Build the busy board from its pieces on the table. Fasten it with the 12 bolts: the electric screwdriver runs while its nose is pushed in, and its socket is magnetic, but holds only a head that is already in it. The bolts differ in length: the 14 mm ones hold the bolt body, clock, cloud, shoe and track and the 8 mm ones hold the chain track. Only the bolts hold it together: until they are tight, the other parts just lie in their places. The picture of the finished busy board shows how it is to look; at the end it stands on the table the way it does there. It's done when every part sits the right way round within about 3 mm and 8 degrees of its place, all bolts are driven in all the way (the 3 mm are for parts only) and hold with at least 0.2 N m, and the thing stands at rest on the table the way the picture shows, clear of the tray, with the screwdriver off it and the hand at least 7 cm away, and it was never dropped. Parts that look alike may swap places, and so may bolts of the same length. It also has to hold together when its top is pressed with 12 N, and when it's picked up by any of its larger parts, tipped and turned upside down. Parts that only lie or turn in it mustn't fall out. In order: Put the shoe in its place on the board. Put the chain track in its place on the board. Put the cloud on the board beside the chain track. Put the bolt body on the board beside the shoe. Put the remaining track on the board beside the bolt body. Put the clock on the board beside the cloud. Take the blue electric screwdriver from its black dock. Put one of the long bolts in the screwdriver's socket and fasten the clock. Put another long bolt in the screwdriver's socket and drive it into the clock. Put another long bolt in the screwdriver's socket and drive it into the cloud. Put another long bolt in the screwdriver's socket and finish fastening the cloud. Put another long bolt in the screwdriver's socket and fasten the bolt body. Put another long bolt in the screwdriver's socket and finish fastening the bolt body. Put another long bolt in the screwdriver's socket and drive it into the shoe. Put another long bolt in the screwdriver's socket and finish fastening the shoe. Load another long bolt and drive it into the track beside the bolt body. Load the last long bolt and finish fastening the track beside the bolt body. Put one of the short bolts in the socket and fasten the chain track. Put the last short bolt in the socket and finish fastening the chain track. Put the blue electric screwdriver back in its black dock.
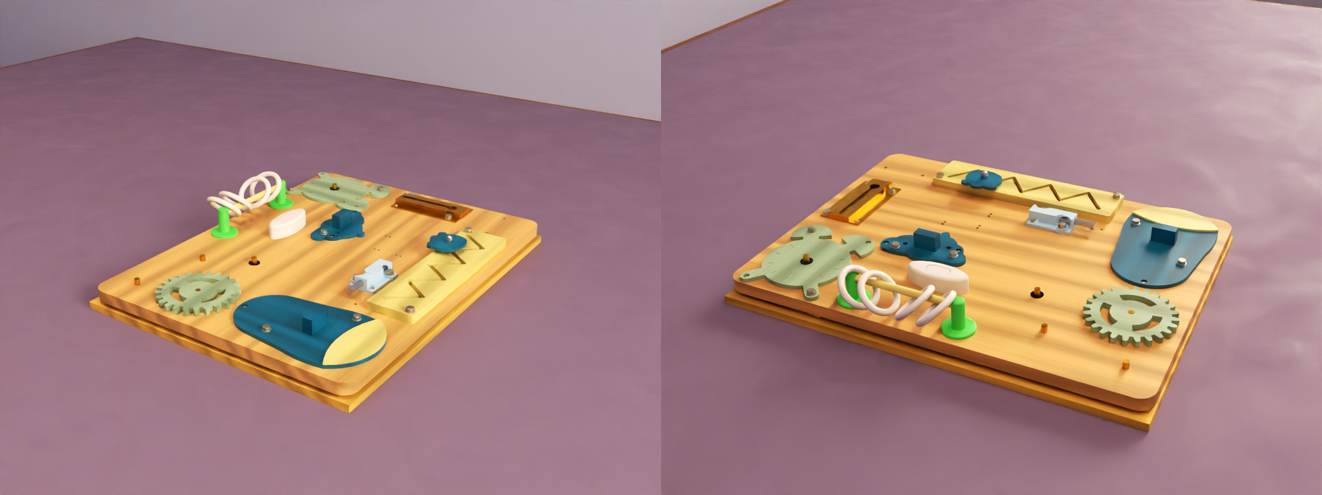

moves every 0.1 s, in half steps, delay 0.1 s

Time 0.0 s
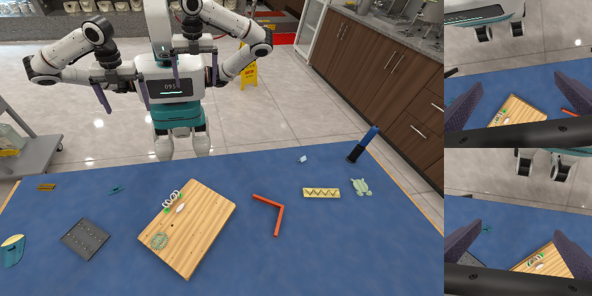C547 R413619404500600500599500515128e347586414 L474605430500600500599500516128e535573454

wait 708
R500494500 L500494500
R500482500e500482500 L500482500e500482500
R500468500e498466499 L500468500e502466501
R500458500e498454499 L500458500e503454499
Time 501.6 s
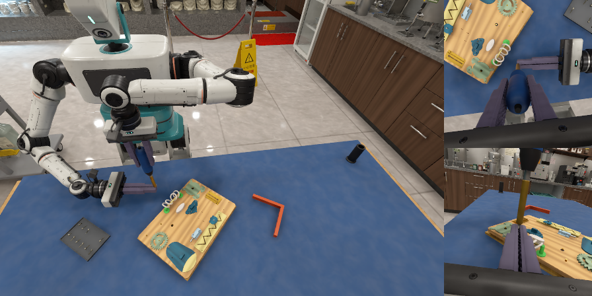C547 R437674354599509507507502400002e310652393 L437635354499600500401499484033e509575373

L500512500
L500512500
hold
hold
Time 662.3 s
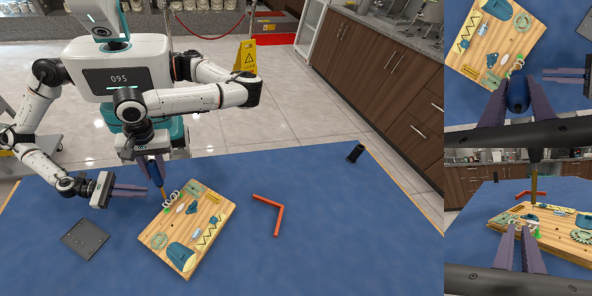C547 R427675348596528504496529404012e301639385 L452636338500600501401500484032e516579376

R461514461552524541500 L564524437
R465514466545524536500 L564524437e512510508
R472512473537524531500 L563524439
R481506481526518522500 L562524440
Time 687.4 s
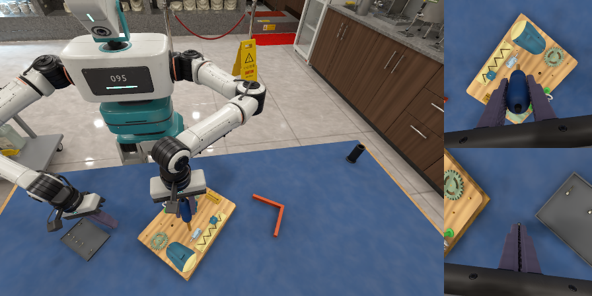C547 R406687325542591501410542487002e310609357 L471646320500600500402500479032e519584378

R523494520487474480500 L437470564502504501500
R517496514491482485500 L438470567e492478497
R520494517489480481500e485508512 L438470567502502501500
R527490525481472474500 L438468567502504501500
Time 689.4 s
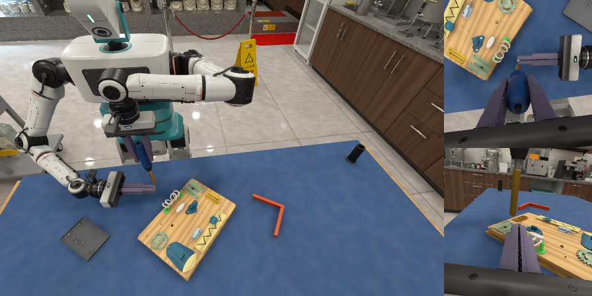C547 R437673354599508507507502400002e311652394 L436631356500600500401500484032e509574373

R500500500
hold
hold
hold
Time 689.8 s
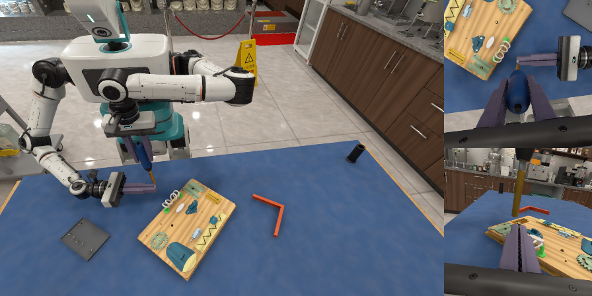C547 R437673354599508508507501400002e311652394 L436631356500600500401500484032e509574373

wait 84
L502502494
L503506488
L502506489
L500506493
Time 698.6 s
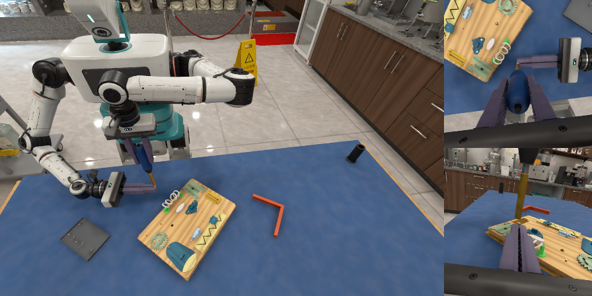C547 R437673354599508508507501400002e311652393 L437633354500600500401500484032e509575373

L499506497
L500504500
L502502501
L501504498
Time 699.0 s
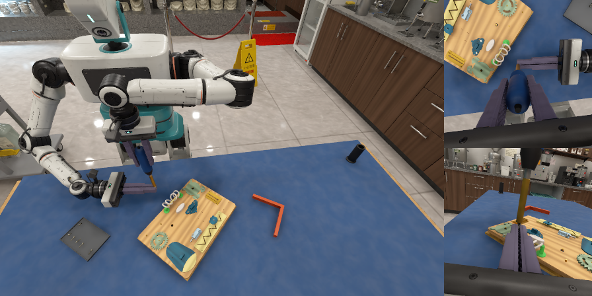C547 R437673354599508508507501400002e311652393 L437634354500600500401500484032e509575373

L501506498
L500506500
L500508500
L500512500
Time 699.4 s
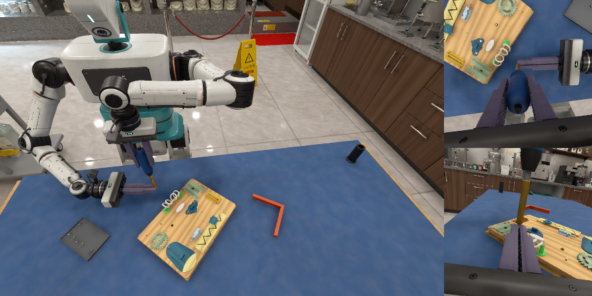C547 R437674354599509507507501400002e311652393 L437635354500600500401500484032e509576372

hold
R502492501
hold
hold
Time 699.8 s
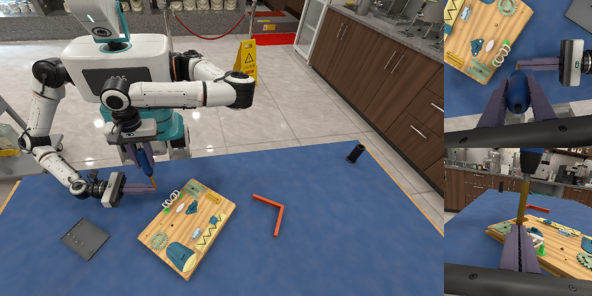C547 R437674354599509507507501400002e311652393 L437636354500600500401500484032e509576372

L500498500
L500494500
L500494500
hold
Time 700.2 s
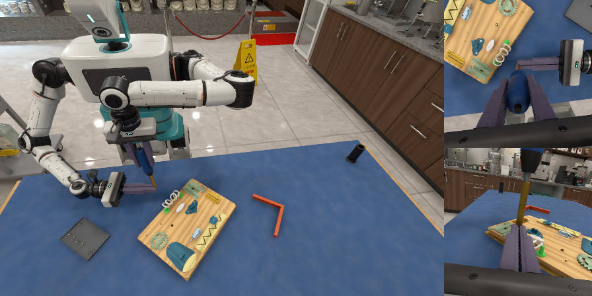C547 R437673354599508507507501400001e311652393 L437635353500600500401500484032e509576372

hold
hold
hold
hold
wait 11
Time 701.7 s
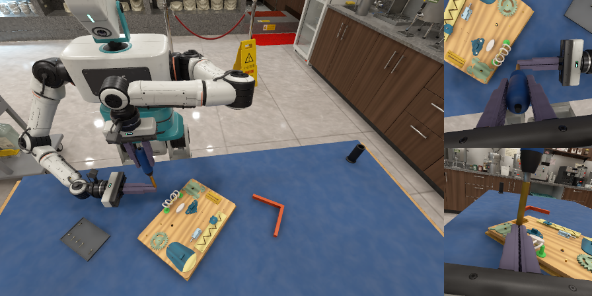C547 R437673354599508507507501400001e311652393 L437635353500600500401500484032e509576372

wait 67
R500500500500500500514
R500500500500500500510
hold
hold
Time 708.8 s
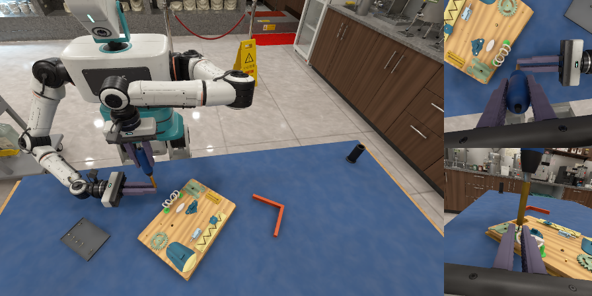C547 R437673354599508507507501400011e311652393 L437635353500600500401500484032e509576372

R498500499 L499496502
R494500498 L499488502
R487500499 L504480498
R477498499 L515476488
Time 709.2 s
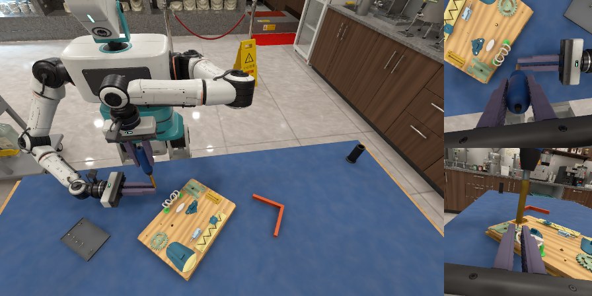C547 R436673354599508507507501400011e310652394 L437633353500600500401500484032e509575373

R467498496498500503500 L529480478
R469502482488498511500 L548498462
R470510466479494522500 L565516447
R460516448466492538500 L574524441501500498500
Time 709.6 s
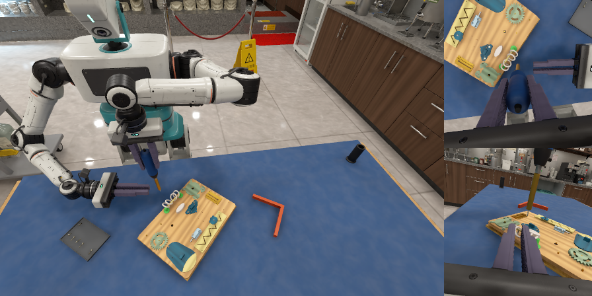C547 R429674350598518508510493401011e305646391 L447633345499600500401499484032e515577376

R446518432455488547500 L576526442
R439518425452484552500 L575524443
R439518425455482552500 L573524442
R447516435462482544500 L572524440e516510513
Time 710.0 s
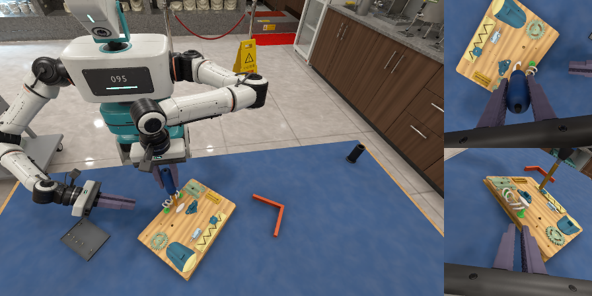C547 R416678335584555506528467410011e301631376 L463639332500600501401500484032e521581380

R459512450472484536500 L572524440
R471508467482490524500 L571522441
R479506474488490518500 L565524447
R468510465483484527500 L542528465
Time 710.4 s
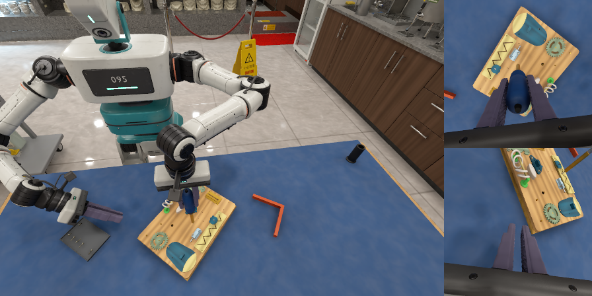C547 R409680326570572503544461419011e303626370 L479644320500600501401500484032e522584381

R454512446475476539500 L520528484
R439512432473468549500 L506516494
R432512425473464556500
R430512424475460558500
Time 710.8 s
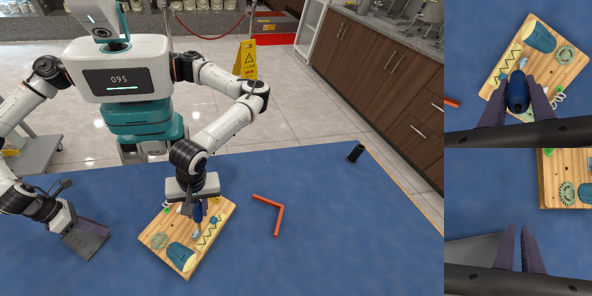C547 R397683312541591500573467440011e311619360 L482649317500600501401500484032e522586381

R434512429478462552500
R454518449485474538500
R476526475491486521500
R489518491496494509500
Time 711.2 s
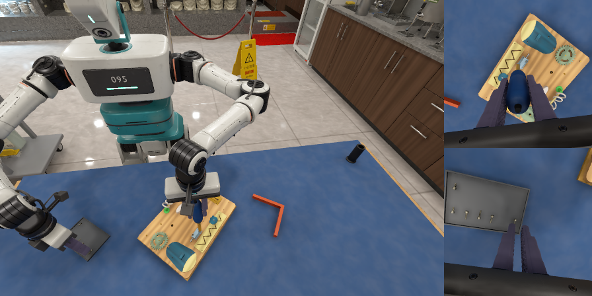C547 R386687301514599495591485460011e320614353 L482649317500600501401500484032e522586381

R497506498
hold
hold
hold
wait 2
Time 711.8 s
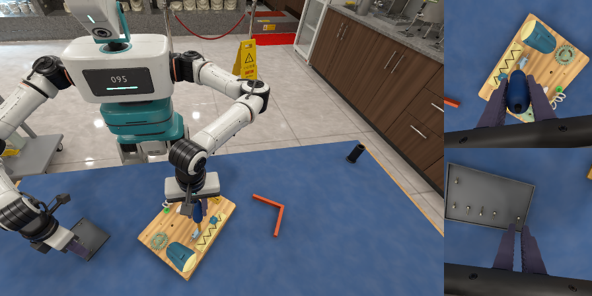C547 R386688301512599494591486461011e320614353 L482649317500600501401500484032e522586381

hold
hold
hold
hold
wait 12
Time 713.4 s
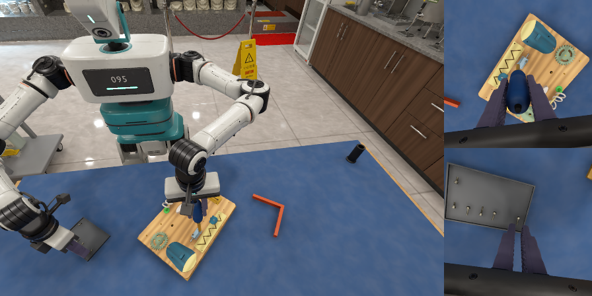C547 R386688301512599494591486461011e320615353 L482649317500600501401500484032e522586381

hold
hold
hold
hold
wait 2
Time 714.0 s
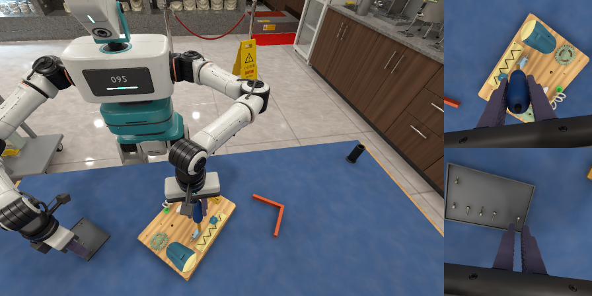C547 R386688301512599494591486461011e320615353 L482649317500600501401500484032e522586381

hold
hold
hold
hold
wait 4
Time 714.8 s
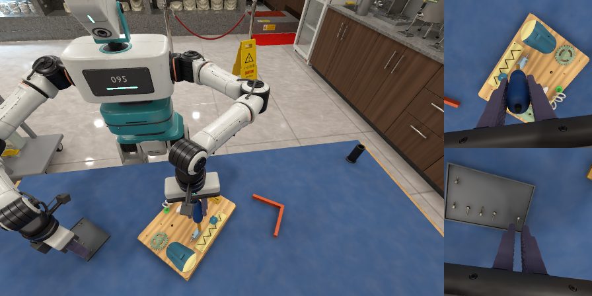C547 R386688301512599494591486461011e320615353 L482649317500600501401500484032e522586381

hold
hold
hold
hold
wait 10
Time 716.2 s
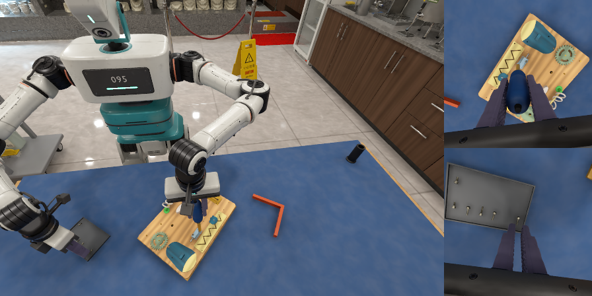C547 R386688301512599494591486461011e320615353 L482649317500600501401500484032e522586381

hold
hold
hold
hold
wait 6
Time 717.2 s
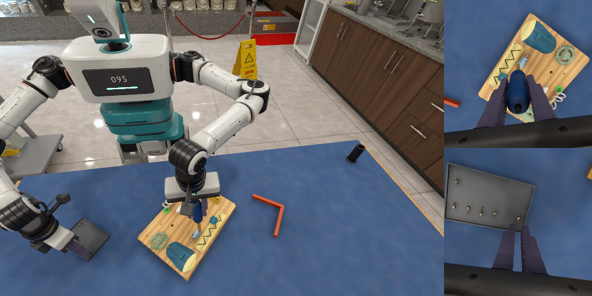C547 R386688301512599494591486461011e320615353 L482649317500600501401500484032e522586381

hold
hold
hold
hold
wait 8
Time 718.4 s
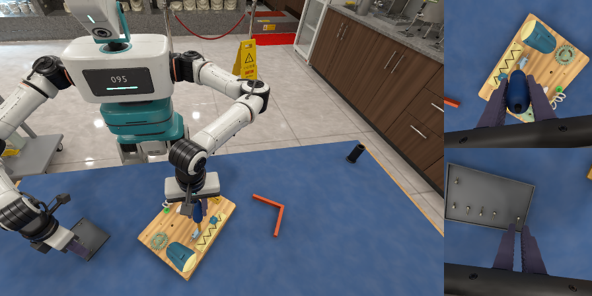C547 R386688301512599494591486461011e320615353 L482649317500600501401500484032e522586381

hold
hold
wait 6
R500502500
R503510507500504500500 L500502500
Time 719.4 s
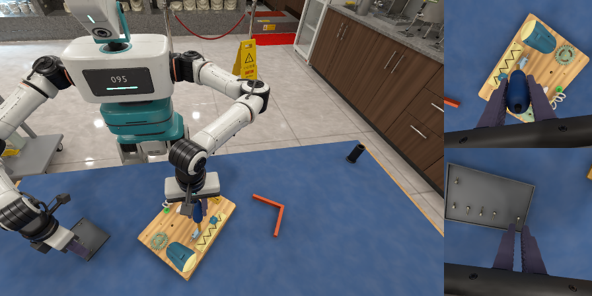C547 R386688301512599494591486461011e320615353 L482649317500600501401500484032e522586381

R507520512501508498500 L499508502
R505522510 L499510502
R503518507498504499500 L500506500
R502512504 L500502500
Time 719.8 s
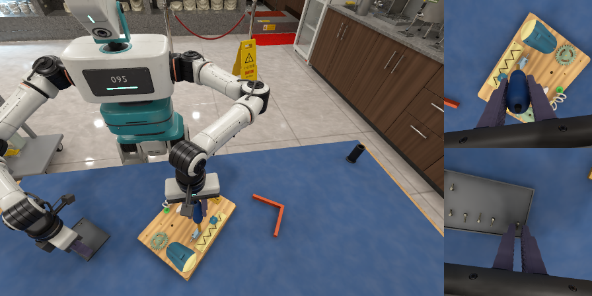C547 R387692302513599494589486458011e320617353 L481650318500600501401500484032e522587381

R500508500 L499502502
R500506500 L499502502
R500506500500500500489 L500502500
L500502500
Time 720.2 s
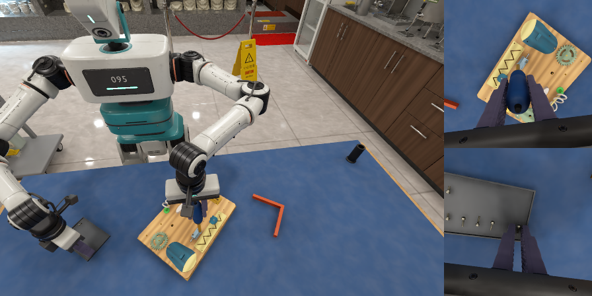C547 R387694303513599493589486457011e320617354 L481651318500600501401500484032e522587381

hold
hold
L500498500
hold
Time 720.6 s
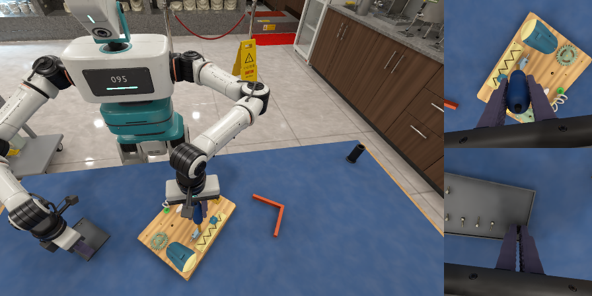C547 R387694303513599493589486457006e320617354 L482652318500600501401500484032e522587381

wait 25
L500502500
R499498502502500501500 L500506500
R497498505503500507500 L500508500
R496498507506500513500 L500506500
